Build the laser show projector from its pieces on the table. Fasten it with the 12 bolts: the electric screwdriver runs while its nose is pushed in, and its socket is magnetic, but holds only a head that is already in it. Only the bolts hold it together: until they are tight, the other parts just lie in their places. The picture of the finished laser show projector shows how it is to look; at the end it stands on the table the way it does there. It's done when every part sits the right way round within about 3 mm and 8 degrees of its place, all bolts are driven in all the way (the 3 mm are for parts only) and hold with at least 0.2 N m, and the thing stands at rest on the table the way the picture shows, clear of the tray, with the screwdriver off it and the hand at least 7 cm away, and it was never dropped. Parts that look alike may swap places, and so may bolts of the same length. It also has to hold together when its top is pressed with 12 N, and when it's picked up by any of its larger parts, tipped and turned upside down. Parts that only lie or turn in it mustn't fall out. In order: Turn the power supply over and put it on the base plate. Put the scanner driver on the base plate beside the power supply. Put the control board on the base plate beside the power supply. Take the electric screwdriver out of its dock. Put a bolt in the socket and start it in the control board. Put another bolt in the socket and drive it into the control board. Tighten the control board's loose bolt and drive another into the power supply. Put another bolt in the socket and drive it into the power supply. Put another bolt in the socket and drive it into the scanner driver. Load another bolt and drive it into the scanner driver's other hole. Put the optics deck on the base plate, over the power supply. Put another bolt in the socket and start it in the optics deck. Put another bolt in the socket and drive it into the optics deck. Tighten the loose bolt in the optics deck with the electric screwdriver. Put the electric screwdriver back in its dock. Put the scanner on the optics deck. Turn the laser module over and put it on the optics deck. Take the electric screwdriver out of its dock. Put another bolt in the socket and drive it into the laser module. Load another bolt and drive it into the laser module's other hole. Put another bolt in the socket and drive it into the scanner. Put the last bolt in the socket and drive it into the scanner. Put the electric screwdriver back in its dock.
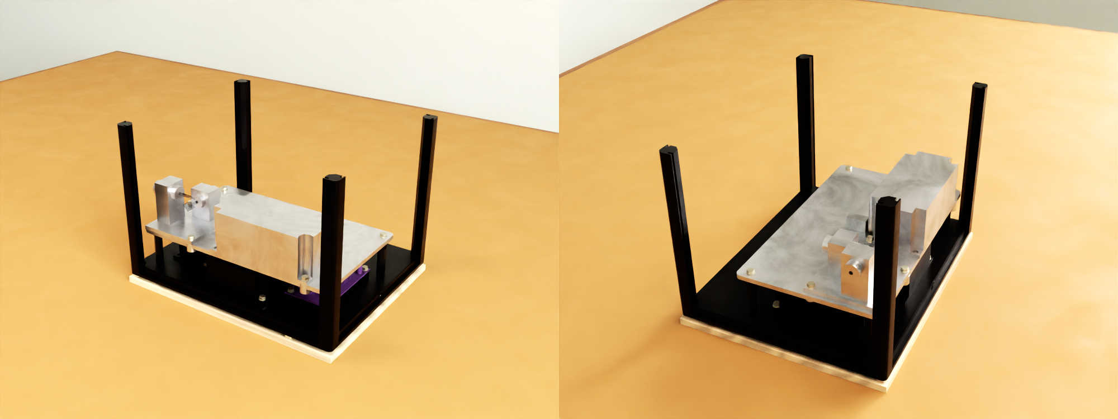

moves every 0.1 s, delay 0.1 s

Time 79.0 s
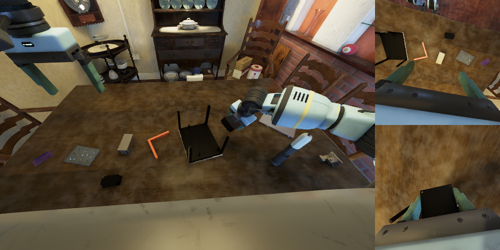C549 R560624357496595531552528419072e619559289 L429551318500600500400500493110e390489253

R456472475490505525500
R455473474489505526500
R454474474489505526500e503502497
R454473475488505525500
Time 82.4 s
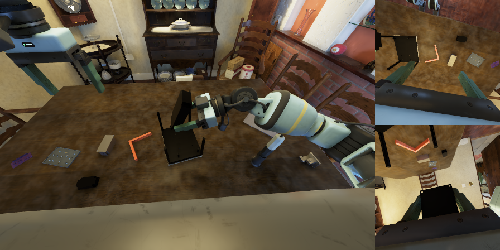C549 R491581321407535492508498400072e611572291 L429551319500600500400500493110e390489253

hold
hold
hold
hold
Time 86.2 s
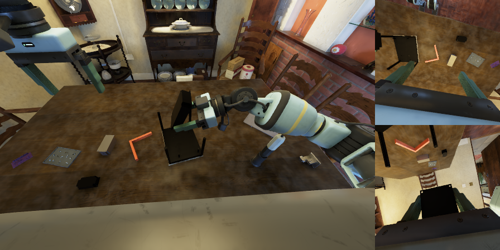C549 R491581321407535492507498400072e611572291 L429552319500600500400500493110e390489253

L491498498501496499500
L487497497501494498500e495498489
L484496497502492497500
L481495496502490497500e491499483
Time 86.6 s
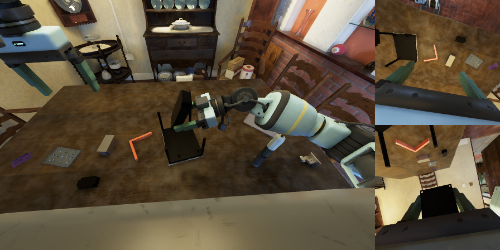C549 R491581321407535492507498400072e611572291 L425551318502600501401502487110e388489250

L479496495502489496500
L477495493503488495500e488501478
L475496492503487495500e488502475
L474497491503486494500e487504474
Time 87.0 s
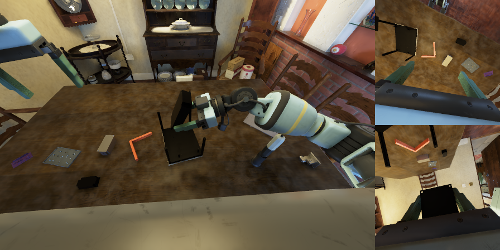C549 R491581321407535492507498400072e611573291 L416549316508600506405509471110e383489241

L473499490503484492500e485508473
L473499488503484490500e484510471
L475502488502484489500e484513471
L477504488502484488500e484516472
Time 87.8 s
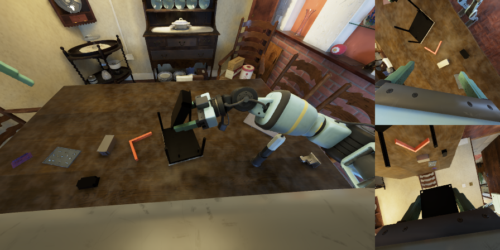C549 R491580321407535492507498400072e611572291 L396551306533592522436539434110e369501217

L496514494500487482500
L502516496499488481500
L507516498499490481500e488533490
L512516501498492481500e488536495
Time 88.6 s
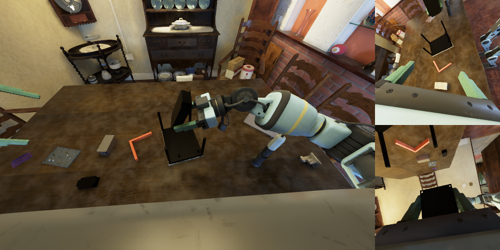C549 R491581321407535492507498400072e611572291 L402564305569563535489556418110e358529208

Re500500499 L532504516490495482500
L535499515490497483500
L537496514490498486500e500524528
L539501513488500488500e502523531
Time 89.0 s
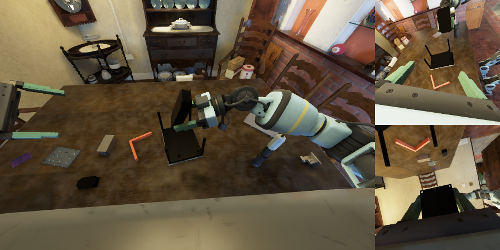C549 R491579321406535493507499400072e611572291 L416564312582547533510545411110e356544218

L540493512490502489500
L540495509490502491500e505511531
L538492507490502493500
L536492505491503495500e506502528
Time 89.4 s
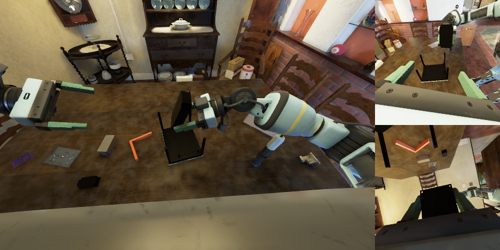C549 R491581321407535492507498400072e611573291 L434564317589538524514526405110e358552232

L534494503491503496500
L532493502492503497500e507497524
L529494500493503498500
L525494500494503499500e507495519
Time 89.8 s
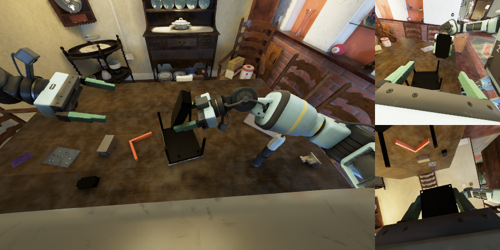C549 R491581321407535492507498400072e611572291 L449560318593535514511512401110e361552244

L522496499494502499500
L518496499495501500500
L514498498496501501500e504496511
L510498499497501500500
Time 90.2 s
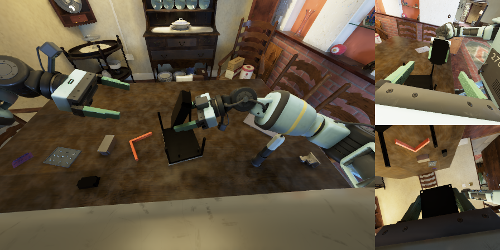C549 R491581321407535492507498400072e611573291 L459559319593535508508503400110e364551251

L507499499498501500500
L504498499
hold
hold
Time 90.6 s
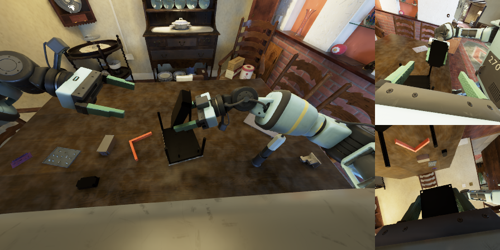C549 R491580321407535492507498400072e611572291 L462557318593536506506500400110e365549254

hold
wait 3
L501500500500500500494
L504502500
R500499499 L510504501500500500492
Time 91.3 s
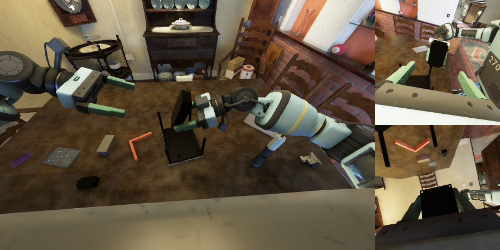C549 R491580321407535492507498400072e611572291 L462557318593536506506500400104e365550254

L519507501
R500498500 L526509501e508500515
R499498500 L531512501
L533513502
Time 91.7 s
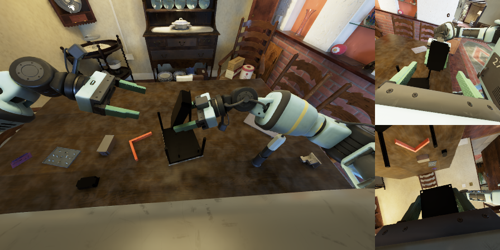C549 R490580320407535492507498400072e611572291 L471560318593536506506500400098e367550258

R500498500 L531512501
L525509501500500500503
L517506501
L510504501500500500495
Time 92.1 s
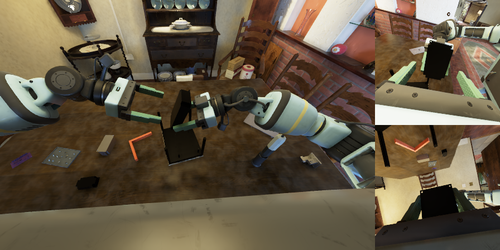C549 R490580320407535492508498400072e610572291 L484565319593536505506500400101e373551266

hold
hold
hold
hold
hold
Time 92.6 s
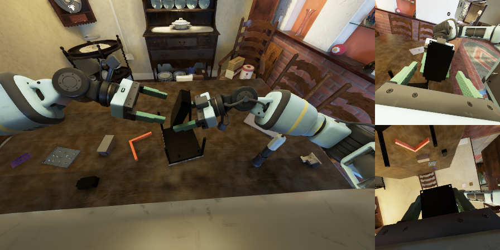C549 R490580320407535492507498400072e611572291 L485566319593536505506500400096e374552268

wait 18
L502500500500500500489
L506501500
L511503500501500500493
L517506500
L520508500500500499500
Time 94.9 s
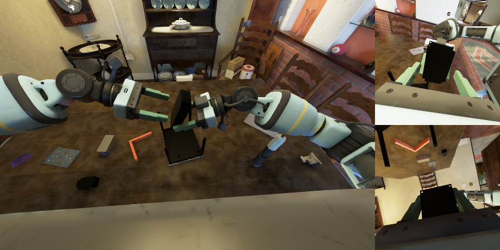C549 R490580320407535492507498400072e611572291 L488567319593536506506500400084e375552270

L520508500e511499512
L517507500
L511503500
L506503501
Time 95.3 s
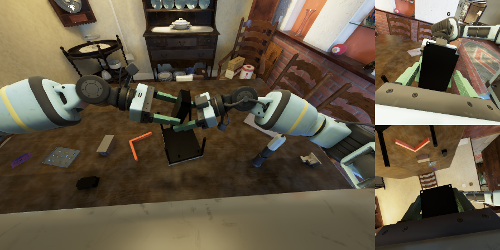C549 R490580320407535492507498400072e611572291 L496570319594535505506500400084e380552275

hold
hold
L499500500500500500460
L499500500500500500460
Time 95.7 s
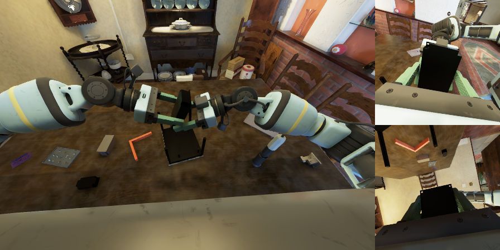C549 R490580320407535492507498400072e611572291 L498571320594535506506500400084e381552276

L499500500500500500460
R500499500 L500499499500500500490
L500499499500500500490
L500499499500500500490
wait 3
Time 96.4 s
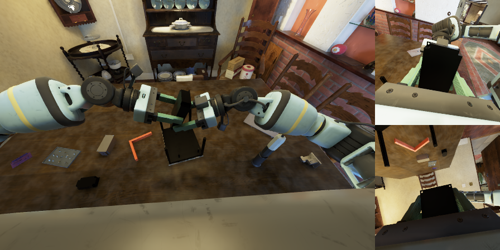C549 R490580320407535492508498400072e610572291 L498571320593535506506500400072e381552276

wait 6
R500500500500499500514
R500500500500499500513
R500500499500500500500
L500498501
R502500500
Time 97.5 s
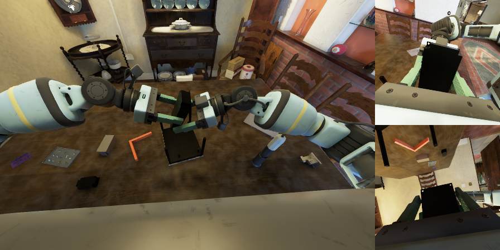C549 R490580320407535492508498400085e610572291 L498571320593535505506500400072e381552276

R506499500
R512496501
R519493501
R525490501
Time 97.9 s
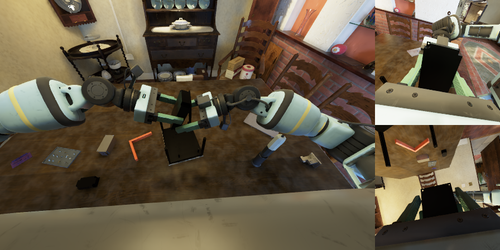C549 R493579321407535492508499400085e612572290 L498571320593535506506500400072e381552276

R529488502
R530487502
R527489500
R522492499
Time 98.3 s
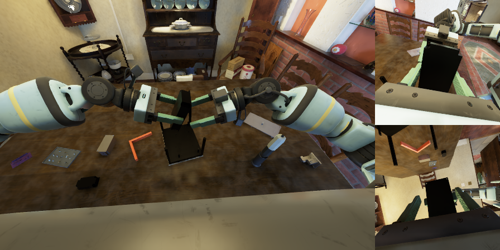C549 R505574322407535492508499400085e620569284 L498571320593535506506500400072e381552276

R515495500
R508497501
R503498501
hold
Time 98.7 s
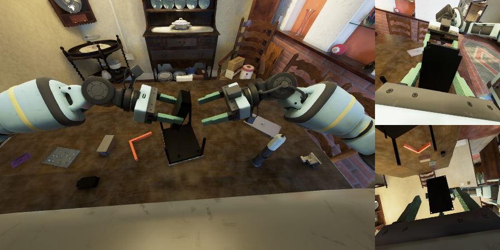C549 R512572322407535492508498400085e624568281 L498571320593535506506500400072e381552276

hold
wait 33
R502501499500500499500 L500500500502501501500
R505502499501500497500 L500504502505502502500
R511504499503499493500 L500509504511505505500
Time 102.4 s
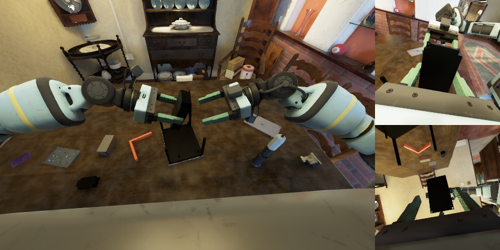C549 R512572322407535492508498400085e625568281 L498571320593536505505501400072e381552276

R519507498504498489500 L499516506518508509500
R527509497505497484500 L498522508524512513500
R535512495507496479500 L499529510529517516500
R543513494509495474500 L499533513533522518500e516499513
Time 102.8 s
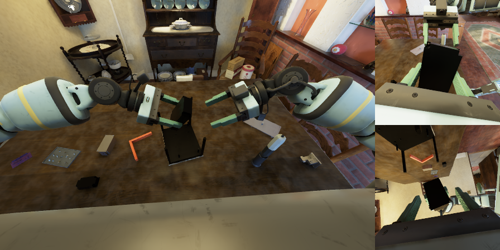C549 R520574321414550492511503401085e628563279 L497579323588547505491526404072e384552278

R550514494509493470500 L498534514533525519500
R554515495509492468500 L498533515532527519500
R556516496508491467500 L499536515530529519500
R555514496506491468500 L500536515528532519500e525500516
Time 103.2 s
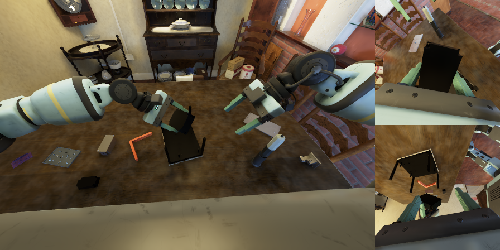C549 R541581319443582494523509403085e632554276 L496595329573568503448558437072e392553285

R552512496505492471500 L500535515526534519500
R544510496504492475500 L499534514524535518500
R535507496502493479500 L500535513521536518500
R525504497501495485500 L500534513518538518500e534501514
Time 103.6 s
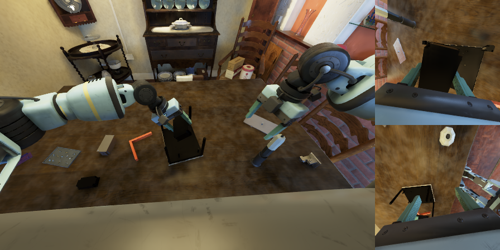C549 R563586317482598497538504408085e634550274 L496611336552586502414552497072e404554292

R516502498501497490500 L501533513516540518500
R509502499500498494500 L500533513514541518500
R504501500500499497500 L500533513511541518500
L501533513508539517500e544507506
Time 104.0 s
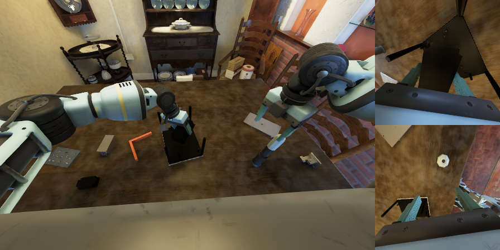C549 R571588316499600498543499410085e634549274 L496626342527596501421522558072e420556298

L502533510505536515500
L501530507502530512500
L501526505501522509500
L500520504501514506500
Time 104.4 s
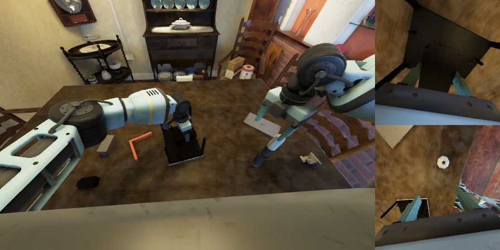C549 R571588317500600498543498410085e634549274 L497641347505600500460502592072e438562299

L500513501500507503500
L499506500
hold
hold
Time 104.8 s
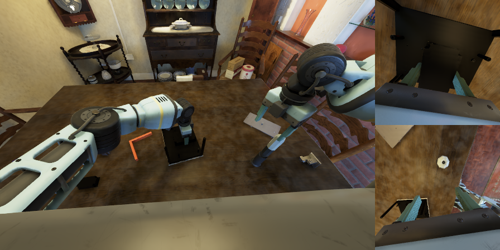C549 R571588317500600498543498410085e634549274 L497648348499600500473500596072e445566298

R500500499
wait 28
L500499500
L499501500501500500500
L499503500
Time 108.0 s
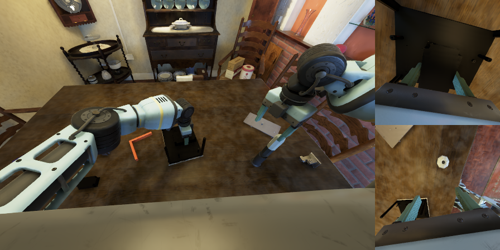C549 R571588317500600498543498410085e634549274 L497648348499600500473500596072e445566298

L498504500
L499505500500499500500
L500504500
L500502500
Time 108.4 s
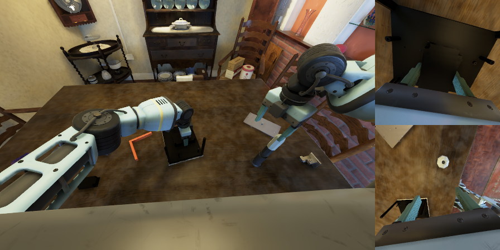C549 R571588317500600498543498410085e634549274 L496651348499600500472499596072e445568298

L500501500
hold
hold
hold
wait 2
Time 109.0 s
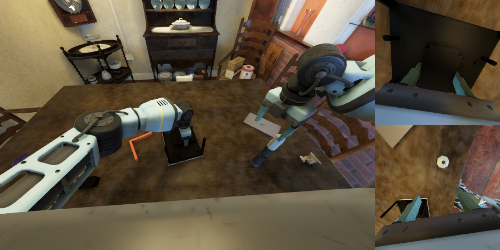C549 R571588317500600498543498410085e634549274 L496652349499600500472499596072e445568298

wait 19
L500500500501500500514
L500500500501500500512
hold
hold
